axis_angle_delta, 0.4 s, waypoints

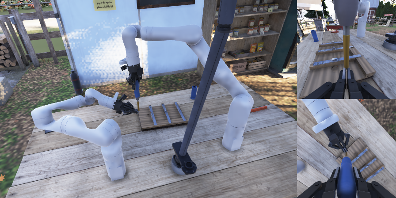R 420 137 1047, -1 -1 -100, 67 -74 0, 32. L 426 159 848, -32 -88 -36, -94 34 0, 2. Camera -545 268 1596, 81 -17 -56, -24 -97 -5

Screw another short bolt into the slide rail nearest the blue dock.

right position: 0.0 0.0 0.2; rotation: 0.01 -0.38 -0.92 1.4; gripper: 2.2
left position: 0.0 0.0 0.0; rotation: -0.86 0.40 -0.31 0.1; gripper: 0.1
